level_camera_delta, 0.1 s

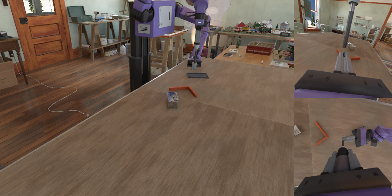R 312 241 1288, 0 100 0, 22 0 98, 34. L 311 419 1297, -23 2 -97, -97 0 23, 2. Base. Camera 524, 0 45 89, 100 0 0

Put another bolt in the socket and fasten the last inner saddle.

R498509501500500500467 L500500500500500500503 B500500500
